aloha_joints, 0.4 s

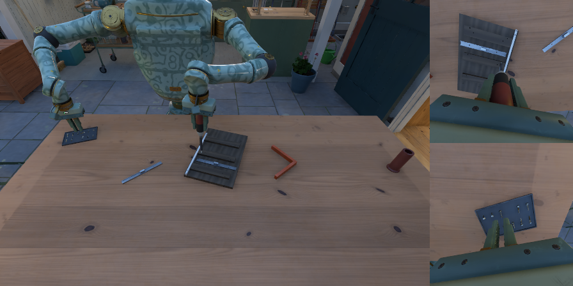R joints 46 80 -63 111 -131 82 -8, 373 -432 58, 0 0 -100, 27 -96 0, 11. L joints 80 33 -73 99 118 -123 -90, 493 146 177, 0 0 -100, -27 -96 0, 32. Torso joints 309. Base. Camera 1119 200 690, -72 0 -69, -1 100 1
[1.393, 0.575, -1.273, 1.732, 2.063, -2.140, -1.576, 0.29, 0.798, 1.405, -1.099, 1.929, -2.279, 1.438, -0.143, 0.10, 0.309, 0.000, 0.000, 0.000]

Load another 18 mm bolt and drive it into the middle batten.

[1.383, 0.576, -1.272, 1.733, 2.051, -2.134, -1.581, 0.20, 0.798, 1.405, -1.099, 1.929, -2.279, 1.437, -0.143, 0.10, 0.309, 0.000, 0.000, 0.000]
